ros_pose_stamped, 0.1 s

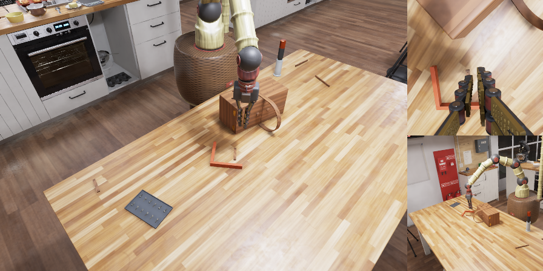R 572 -329 898, -1 0 -100, 77 63 -1, 7. Base. Camera 1090 -1007 1587, -55 49 -67, 68 73 -2
pose: {position: {x: 0.5722, y: -0.3293, z: 0.8984}, orientation: {x: -0.428, y: -0.904, z: 0.002, w: 0.002}}
gripper: {position: 0.0070}
base: {forward: 0.0000, left: 0.0000, turn_left: 0.000}

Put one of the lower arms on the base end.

pose: {position: {x: 0.5802, y: -0.3586, z: 0.8561}, orientation: {x: -0.428, y: -0.904, z: 0.004, w: -0.002}}
gripper: {position: 0.0400}
base: {forward: -0.0001, left: 0.0001, turn_left: 0.000}
